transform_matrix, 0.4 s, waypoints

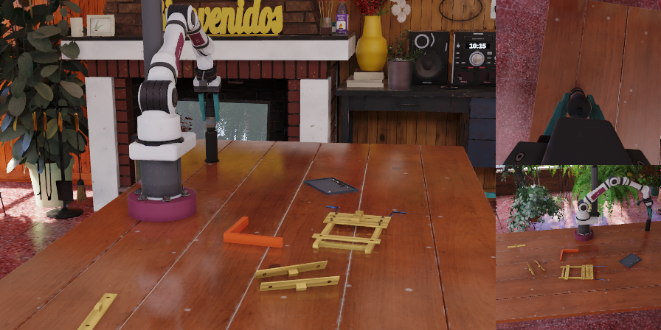R -22 579 147, -1 31 -95, 100 3 0, 33. Camera 556 -1611 514, -20 95 -23, 98 20 -1
matrix: -0.034 0.999 -0.007 -0.022 0.951 0.034 0.308 0.579 0.308 0.003 -0.951 0.147; gripper: 0.033

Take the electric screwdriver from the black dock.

matrix: -0.034 0.999 -0.008 -0.021 0.951 0.035 0.308 0.578 0.308 0.003 -0.951 0.162; gripper: 0.000
